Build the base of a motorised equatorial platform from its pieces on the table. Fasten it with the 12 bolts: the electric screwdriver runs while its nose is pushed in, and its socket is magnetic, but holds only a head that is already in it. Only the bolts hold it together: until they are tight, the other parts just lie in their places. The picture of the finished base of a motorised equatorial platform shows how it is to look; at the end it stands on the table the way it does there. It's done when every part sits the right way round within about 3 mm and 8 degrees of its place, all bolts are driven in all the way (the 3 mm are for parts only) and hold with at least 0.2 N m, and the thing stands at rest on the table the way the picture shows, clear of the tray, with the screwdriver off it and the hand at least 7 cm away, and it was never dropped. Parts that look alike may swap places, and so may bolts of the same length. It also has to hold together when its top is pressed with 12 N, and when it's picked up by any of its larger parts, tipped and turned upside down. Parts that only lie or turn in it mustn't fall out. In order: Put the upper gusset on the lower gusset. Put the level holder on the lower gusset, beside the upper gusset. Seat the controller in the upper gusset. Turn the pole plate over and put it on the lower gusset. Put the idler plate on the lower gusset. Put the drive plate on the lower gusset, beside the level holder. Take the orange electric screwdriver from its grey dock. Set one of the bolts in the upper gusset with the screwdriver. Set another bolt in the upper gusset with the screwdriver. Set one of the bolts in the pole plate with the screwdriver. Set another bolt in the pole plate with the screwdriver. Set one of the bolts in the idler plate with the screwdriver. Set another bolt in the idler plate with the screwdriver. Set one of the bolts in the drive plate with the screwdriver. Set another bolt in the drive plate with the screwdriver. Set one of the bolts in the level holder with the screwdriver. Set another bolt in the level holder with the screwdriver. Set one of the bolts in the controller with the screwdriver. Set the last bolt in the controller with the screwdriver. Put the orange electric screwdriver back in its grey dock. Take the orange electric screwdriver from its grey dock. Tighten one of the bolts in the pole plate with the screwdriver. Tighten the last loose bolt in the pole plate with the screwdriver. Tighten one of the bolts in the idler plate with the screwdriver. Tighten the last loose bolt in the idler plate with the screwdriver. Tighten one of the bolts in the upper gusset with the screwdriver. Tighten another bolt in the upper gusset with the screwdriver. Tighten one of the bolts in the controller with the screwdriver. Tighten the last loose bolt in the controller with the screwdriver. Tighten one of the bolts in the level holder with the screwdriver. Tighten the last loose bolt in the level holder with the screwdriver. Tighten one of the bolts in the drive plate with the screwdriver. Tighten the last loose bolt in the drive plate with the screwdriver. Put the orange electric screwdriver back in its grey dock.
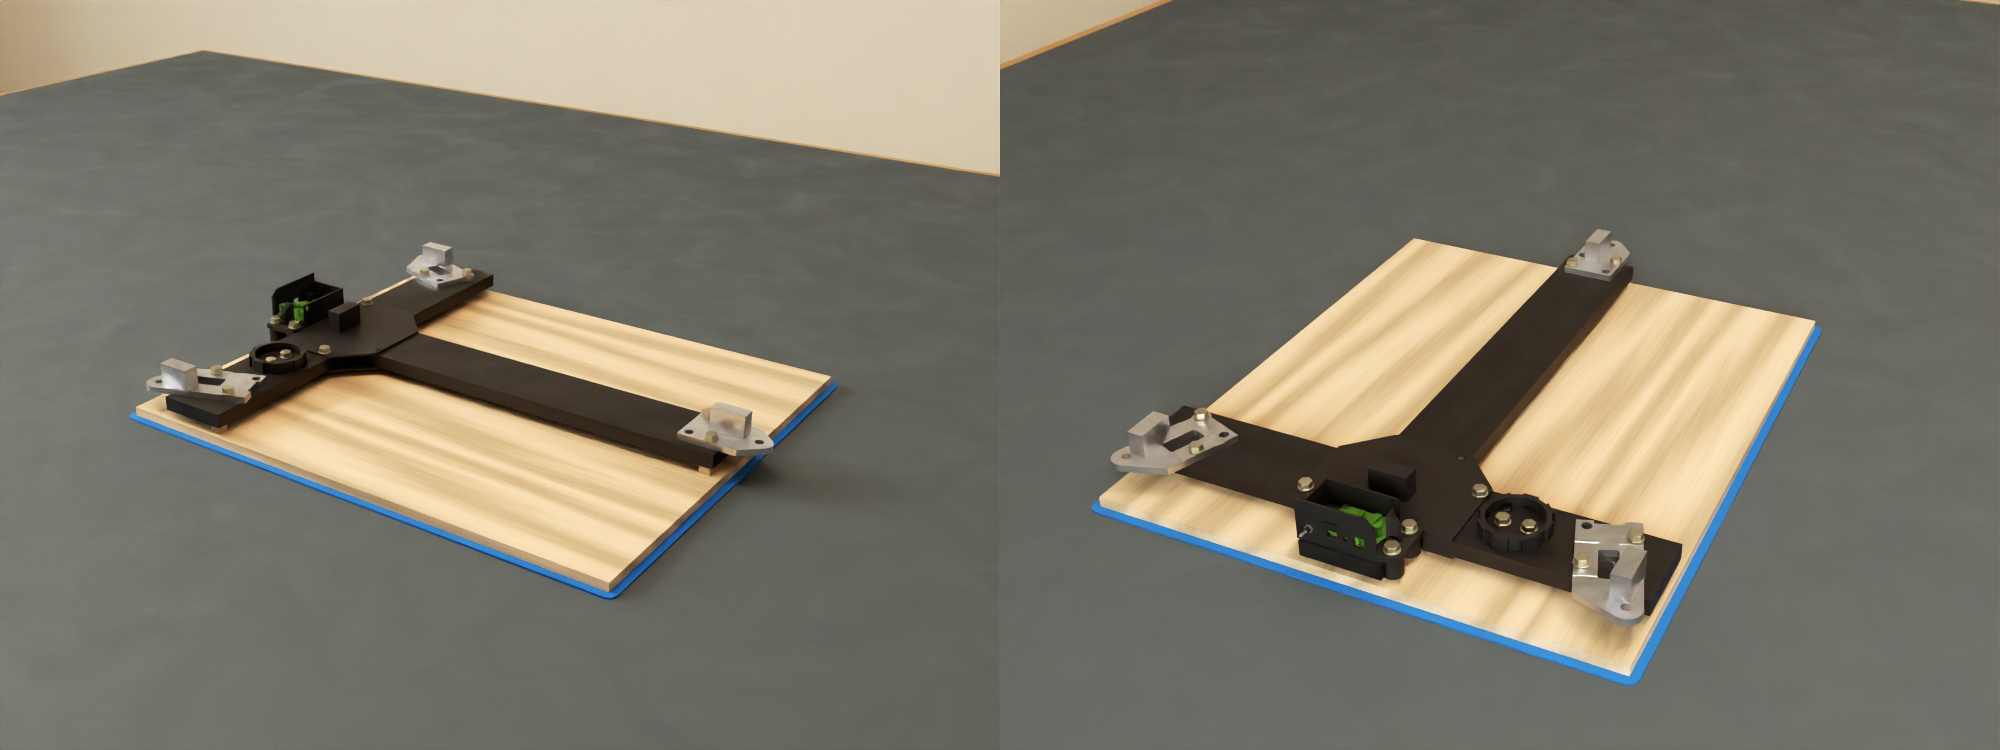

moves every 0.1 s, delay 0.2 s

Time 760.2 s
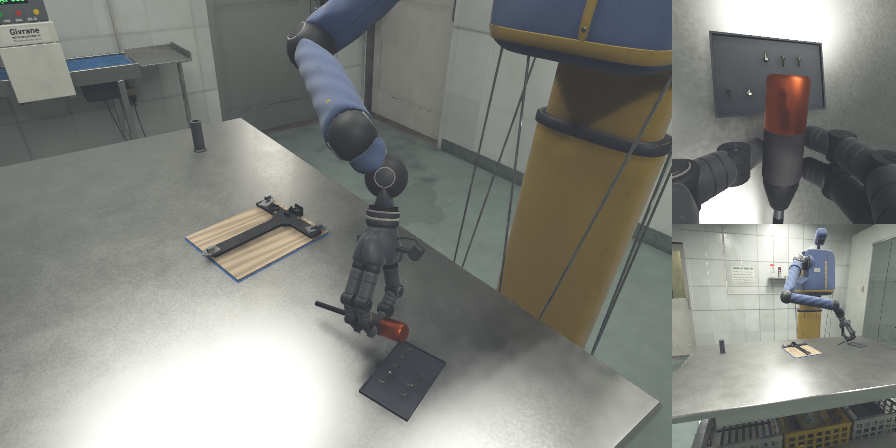C533 R519646396492589455434462435029t500473676i515524678m485524678e487555539

R546495483486499503500e513515505
R545495482485500503500
R543496482485500503500e514515495
R543497484486500503500
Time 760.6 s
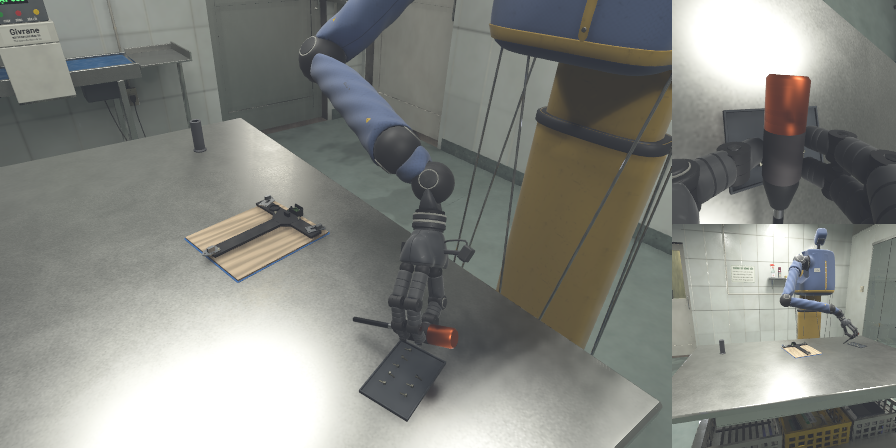C533 R539644388489578438436447444029t500473676i515524678m485524678e494563542

R541497486486500503500e518516488
R536497489488500503500
R528497491490500503500
R520497493493500502500
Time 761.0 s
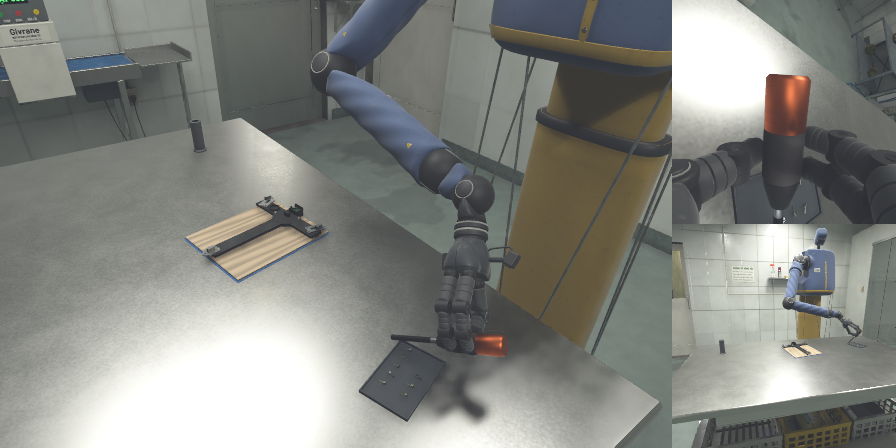C533 R559642380486562423439434457028t500473676i515524678m485524678e503572536

R513498496496500501500e506505494
hold
R503499499499500501500
hold
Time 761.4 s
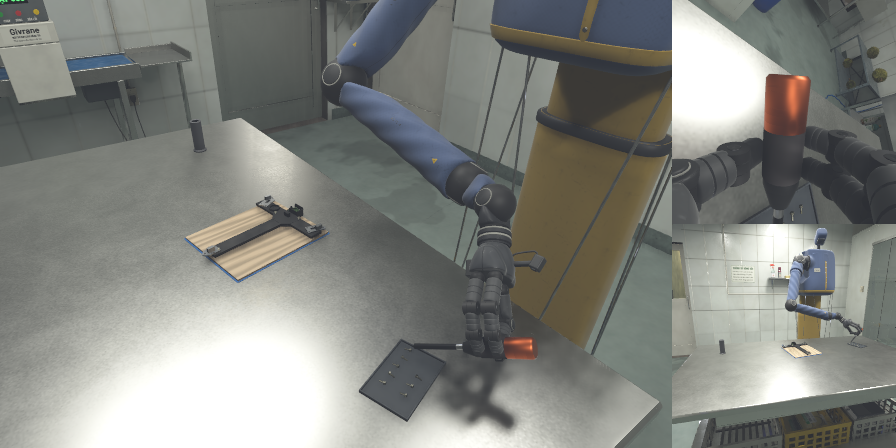C533 R566641377485555418440429463028t500473676i515524678m485524678e507575534

hold
hold
hold
hold
hold
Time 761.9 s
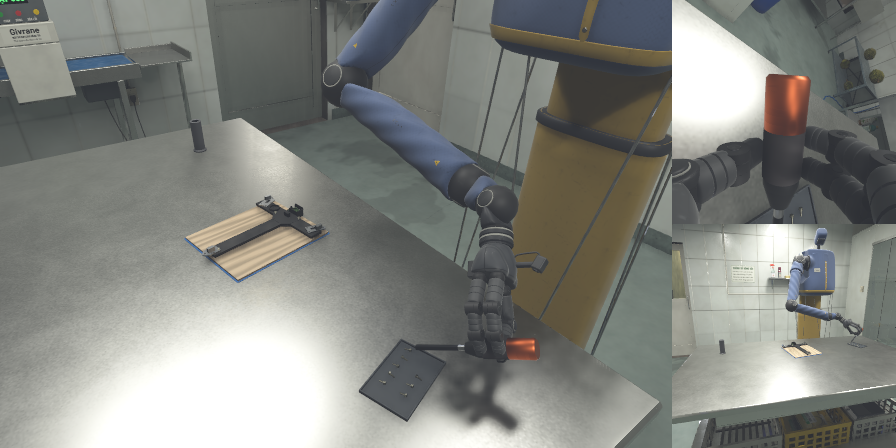C533 R566641377485555418440429463028t500473676i515524678m485524678e507575533

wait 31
R501499500
R501502501501500501500
R501505502502500502500
R501506503
R500507503
R500506502
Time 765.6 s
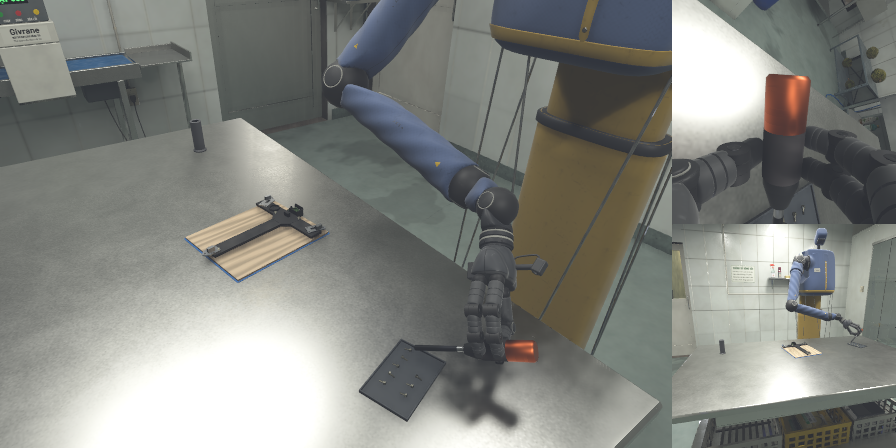C533 R566643378484556419441428462028t500473676i515524678m485524678e507575533

R501504501
R500502501
R499500501
R498498501
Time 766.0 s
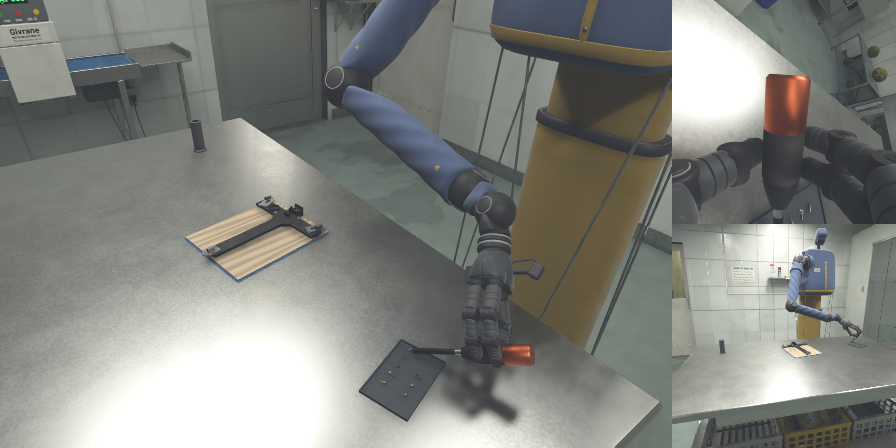C533 R565646379484556419442428462028t500473676i515524678m485524678e508576534

R498498501
R499498501
R499498502e496497500
R499498502
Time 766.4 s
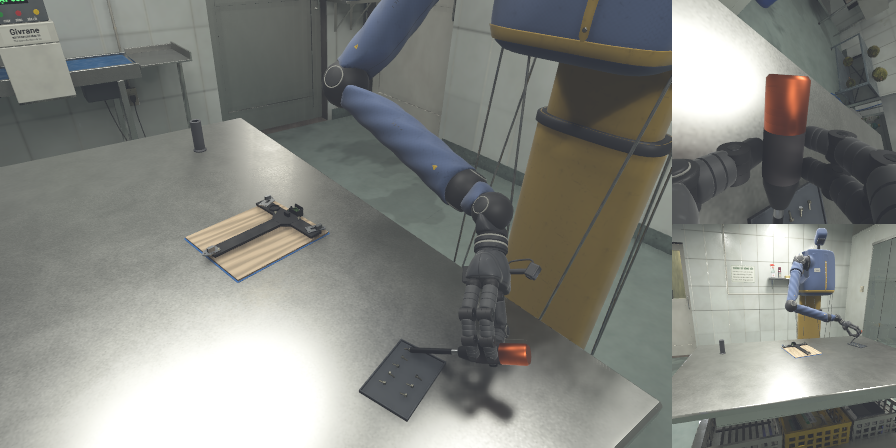C533 R564646379484556419442428462028t500473676i515524678m485524678e508576535

R498499502
R497500502
R496501502
R496500503
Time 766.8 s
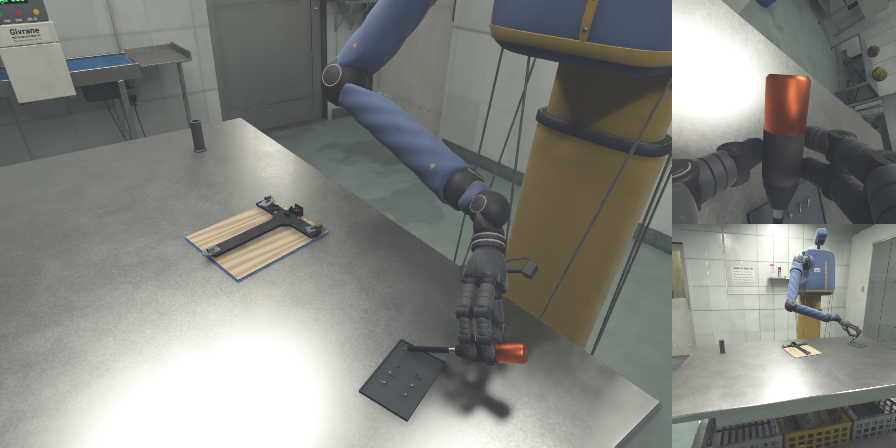C533 R563646380484556419442428462028t500473676i515524678m485524678e507575535

R497500504
R501499508500495500500
R506499514500489500500e481484513
R508498524500480500500
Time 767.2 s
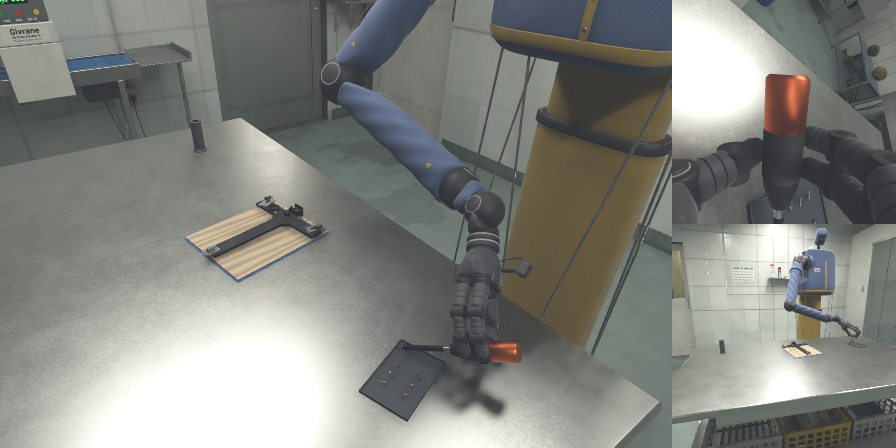C533 R562647382486556418443428461028t500473676i515524678m485524678e505573538

R509498533500472500500e459459524
R504498535501470499500
R500499532501472499500
R496499529501472499500e466456505
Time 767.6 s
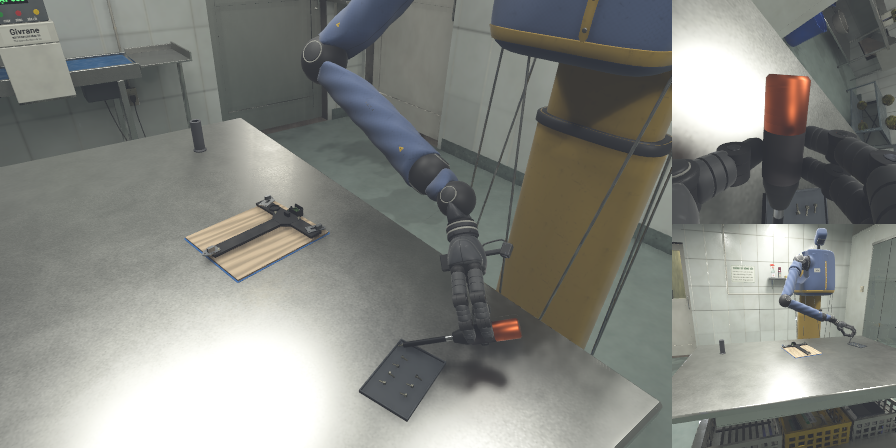C533 R565646393510556418458428446028t500473676i515524678m485524678e494563545

R494500528501471499500
R490498525501473500500t500522492
R488498522501476500500e478464488
R488498515501481500500
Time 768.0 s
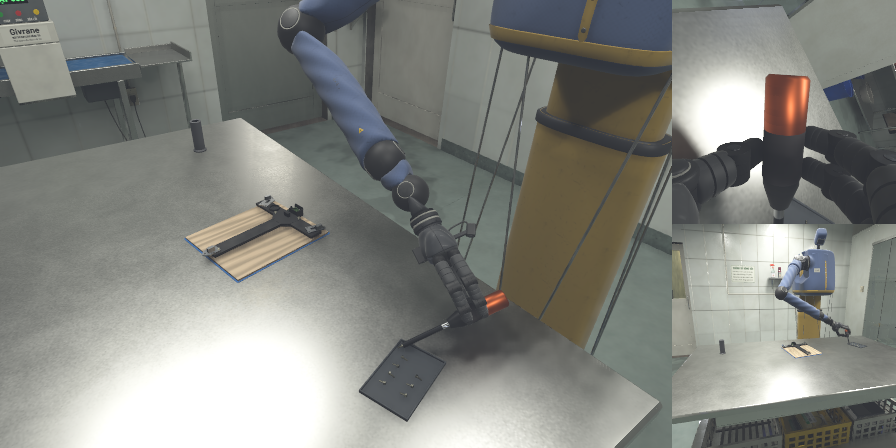C533 R563647407545556430485428432028t500473676i515524678m485524678e478542548

R490498508501486499500
R491499504501488500500
R488498501501489500500
R486498499501490500500
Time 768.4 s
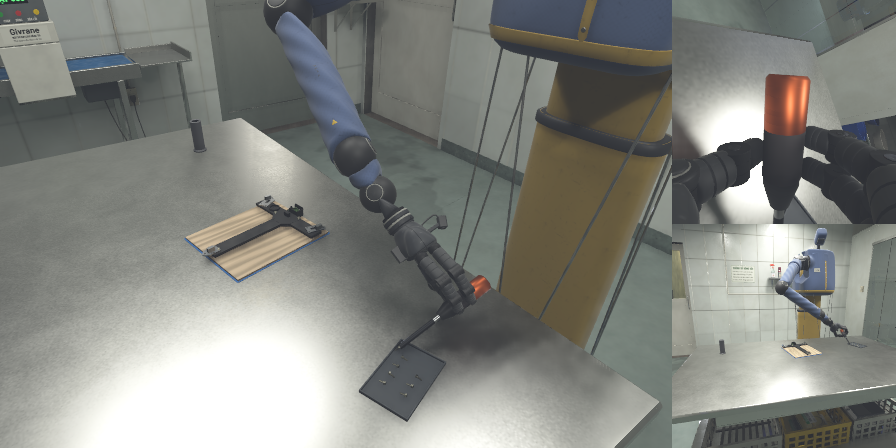C533 R558647412560556443501428431028t500473676i515524678m485524678e473533543

R486499499501491500500
R488498497500492500500e495487482
R490498495500494500500
R491498491
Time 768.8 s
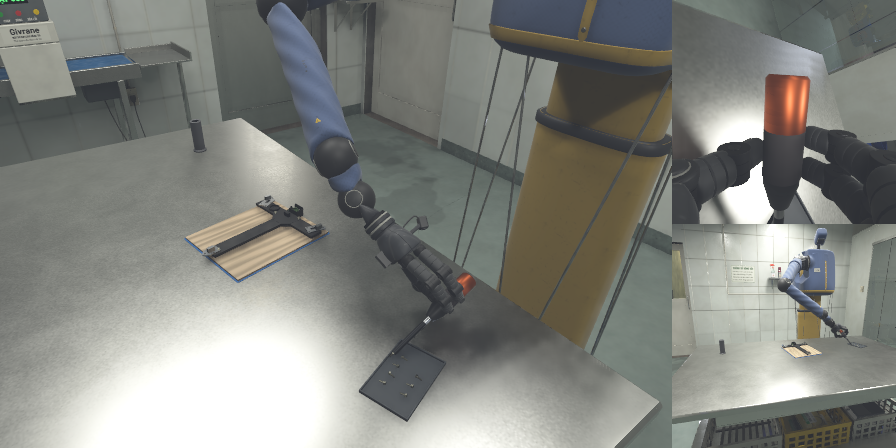C533 R552646412567556452510428431028t500473676i515524678m485524678e470528536

R495498490
R494498489
R494498489
R493499490
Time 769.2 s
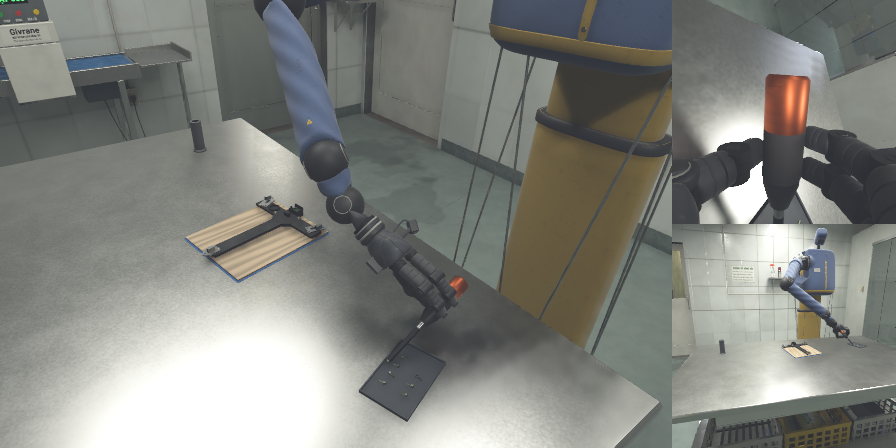C533 R549646408568556453512428431028t500473676i515524678m485524678e470526532

R493499490
R493498490
R494498489
R494498490e500497489
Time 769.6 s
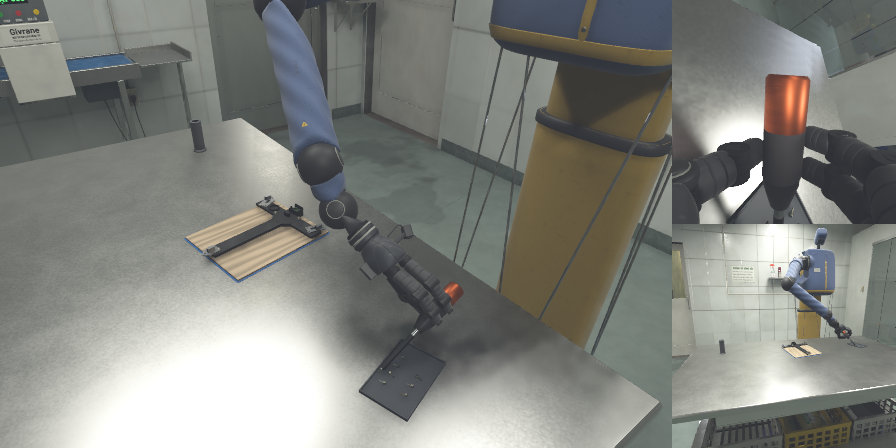C533 R545646403568556453512428431028t500473676i515524678m485524678e470527529

R494499490
R493499490
R496499491
R498498491500502501500
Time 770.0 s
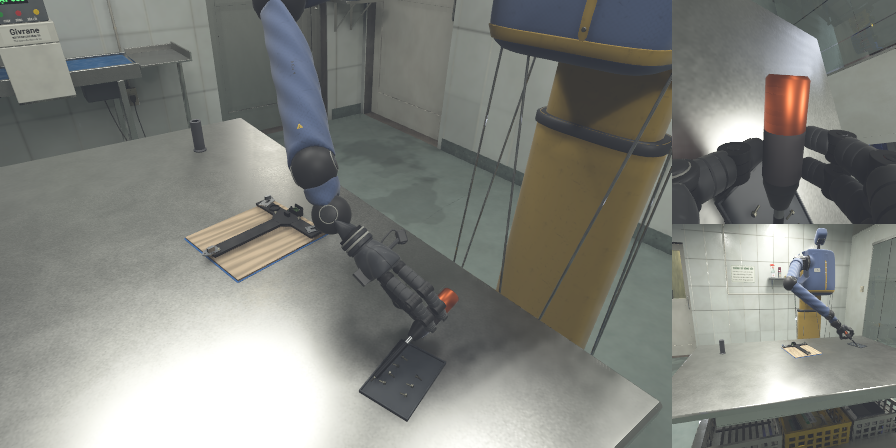C533 R542647399568556453512428431028t500473676i515524678m485524678e470526525

R499499492500504501500
R500499494500504500500
R500499495500503500500
R501499496500502500500
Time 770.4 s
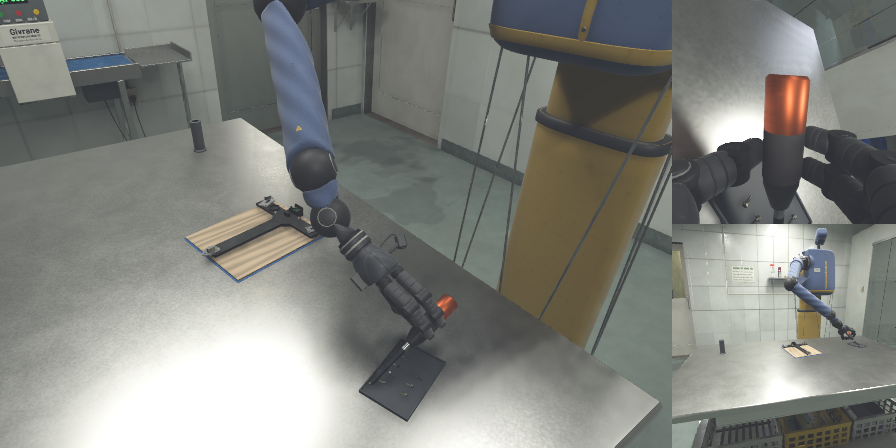C533 R541647395566556450509428431028t500473676i515524678m485524678e471527524

hold
hold
hold
hold
hold
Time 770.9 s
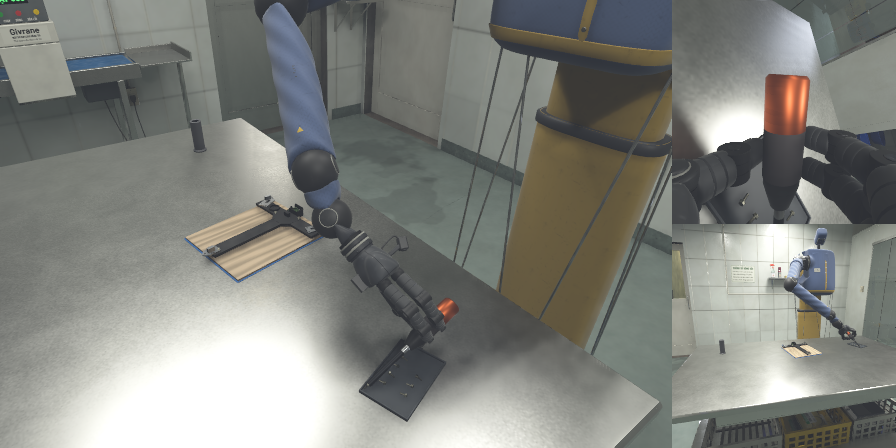C533 R541647394565556449508428431028t500473676i515524678m485524678e472528524

hold
R501498499
R500498498
R500498498500501500500
R500499498
hold
R500498499
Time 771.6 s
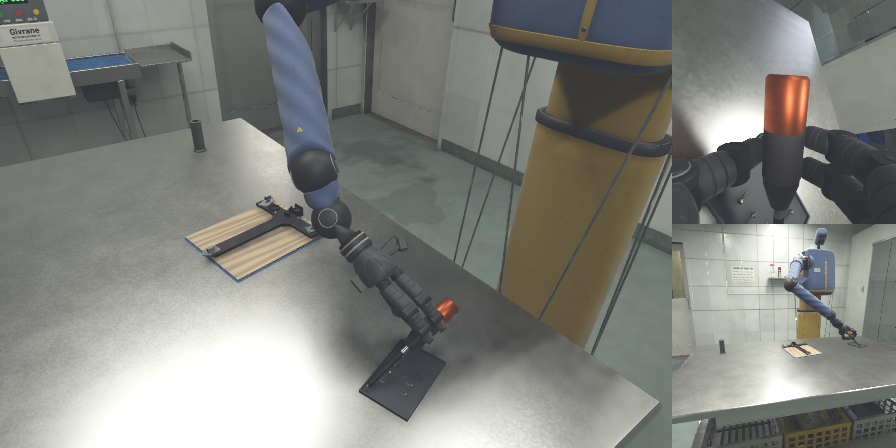C533 R541647393565556449508428431028t500473676i515524678m485524678e472528524

R500498499
R500498499
R500498499
hold
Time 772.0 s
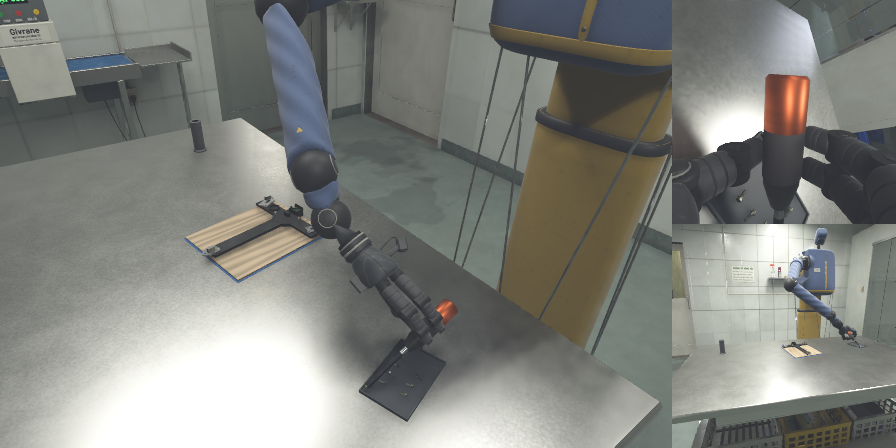C533 R540647393565556449507428431028t500473676i515524678m485524678e472528524

R501498500
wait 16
R501498500
R501496500
R502494500
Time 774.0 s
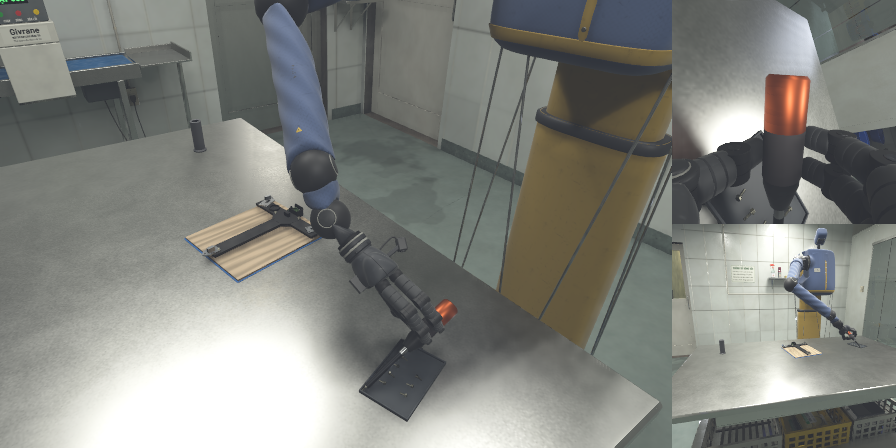C533 R540647393565556449507428431028t500473676i515524678m485524678e472528524

R504492501i500485496
R505490502
R504490502
R504492502i500485495
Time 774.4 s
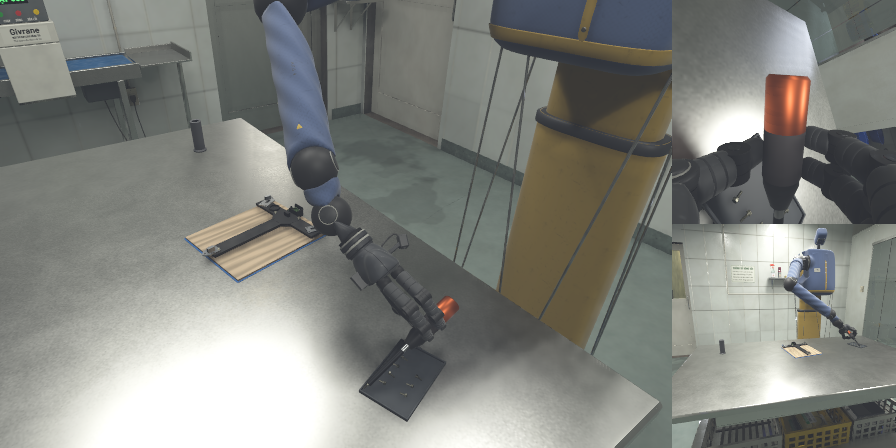C533 R541644393565556449507428431028t500473676i515524678m485524678e471527525

hold
hold
R501498499
hold
hold
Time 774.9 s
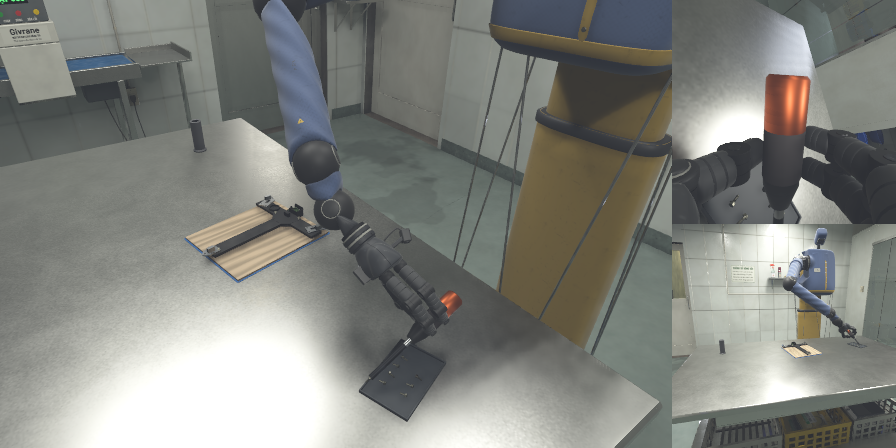C533 R542642394565556449507428431028t500473676i515524678m485524678e471526526

hold
hold
hold
R501498500
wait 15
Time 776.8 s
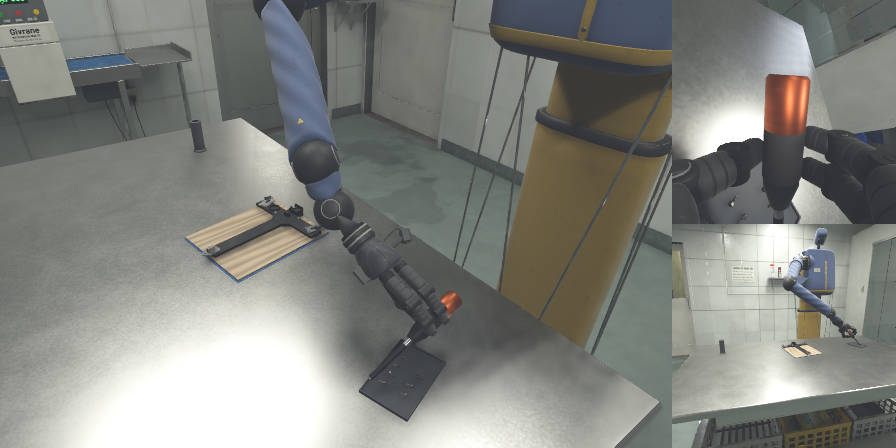C533 R542642394565556449507428431028t500473676i515524678m485524678e471526526

hold
hold
hold
hold
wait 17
